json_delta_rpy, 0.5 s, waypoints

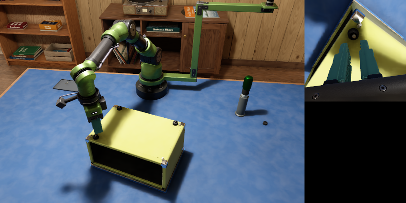R 510 -119 195, -5 3 -100, -86 -50 3, 19. Camera 1140 166 814, -78 -11 -61, -13 99 -1

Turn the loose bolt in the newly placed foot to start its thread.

{"arm": {"position": {"x": 0.0, "y": -0.4, "z": 2.2}, "rotation": {"roll": -0.4, "pitch": -0.5, "yaw": 0.2}, "grip": 0.00}}
